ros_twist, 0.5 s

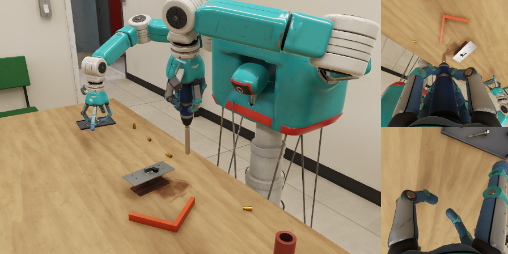R 479 -424 828, 3 1 -100, -85 52 -2, 24, tips 0 -24 112, 96 0 108, 0 13 111, -96 0 109. L 458 160 1065, -17 -24 -96, 98 -2 -17, 24, tips 0 18 123, 19 0 123, 0 -19 122, -18 0 123. Base. Camera 860 783 1315, -51 -77 -38, -83 55 1

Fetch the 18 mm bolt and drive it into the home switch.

right_twist: {linear: {x: 0.011, y: -0.208, z: -0.013}, angular: {x: -0.02, y: 0.07, z: 0.41}}
right_gripper: {position: 0.000}
right_thumb: {thumb_x: 0.000, thumb_y: 0.034, thumb_z: -0.020}
right_index: {index_x: -0.009, index_y: 0.000, index_z: 0.008}
right_middle: {middle_x: 0.000, middle_y: -0.038, middle_z: -0.034}
right_ring: {ring_x: 0.011, ring_y: 0.000, ring_z: 0.008}
left_twist: {linear: {x: 0.033, y: -0.222, z: 0.005}, angular: {x: -0.19, y: 0.13, z: 0.00}}
left_gripper: {position: 0.009}
left_thumb: {thumb_x: 0.000, thumb_y: 0.000, thumb_z: 0.000}
left_index: {index_x: 0.000, index_y: 0.000, index_z: 0.000}
left_middle: {middle_x: 0.000, middle_y: 0.000, middle_z: 0.000}
left_ring: {ring_x: 0.000, ring_y: 0.000, ring_z: 0.000}
cmd_vel: {linear: {x: 0.000, y: 0.000}, angular: {z: 0.000}}
